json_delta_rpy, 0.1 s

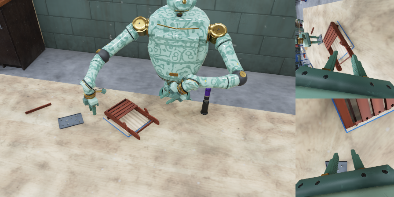R 534 -438 72, -1 0 -100, 68 73 -1, 36. L 447 -6 173, 0 -70 -71, 0 71 -70, 41. Base. Camera 1658 172 1214, -74 -17 -65, -22 97 0

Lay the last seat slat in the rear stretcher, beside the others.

{"base": {"forward": 0.0, "left": -18.7, "turn_left": 0.0}}
